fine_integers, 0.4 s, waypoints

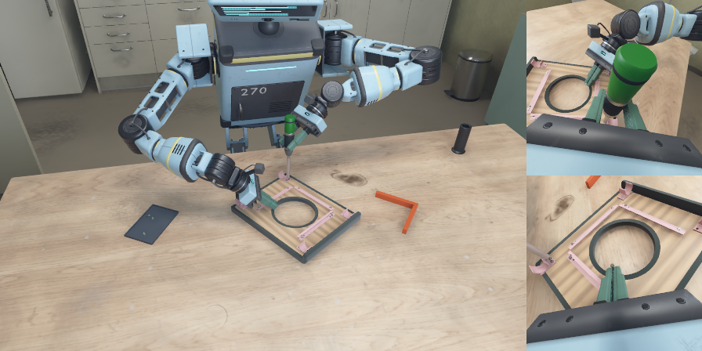R 531 -67 36, 7 72 -69, 100 -9 1, 2. L 413 2 170, 35 -75 -56, -91 -42 0, 31. Base. Camera 1480 -264 876, -79 14 -60, 18 98 -1
53097,-6705,3559,-18312,-16768,-7943,161,41313,178,17036,20238,-12867,10777,3088,0,0,0

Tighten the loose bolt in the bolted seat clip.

53071,-6788,3267,-18355,-16807,-7871,0,41404,-362,16509,20230,-12866,10794,0,-5,-10,0
